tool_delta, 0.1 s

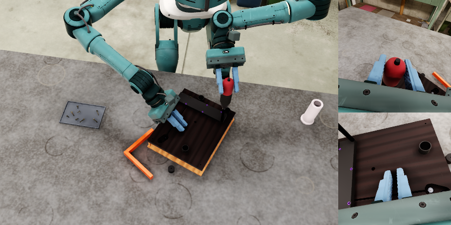R 47 1004 592, 62 70 -35, -48 -1 -88, 11. L 179 814 606, 8 39 -92, -100 6 -6, 34. Base. Camera 1830, 0 84 54, 100 0 0

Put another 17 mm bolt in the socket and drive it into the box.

R478500516500494501500 L495506496499499502476 B500500500
